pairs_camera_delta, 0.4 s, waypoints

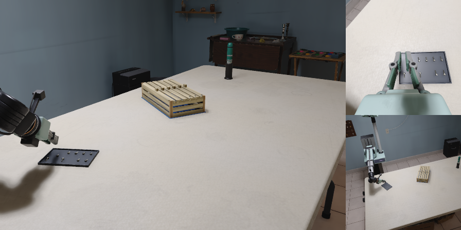R -360 72 958, 8 34 94, 99 3 -10, 10. Base. Camera 449, -1 -94 -35

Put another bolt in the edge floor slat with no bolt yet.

position x=+40 y=-28 z=-11 rotation rx=+4.5 ry=+2.6 rz=+0.2 grip=-1 | base forward=+0 left=+1 turn_left=+0.0
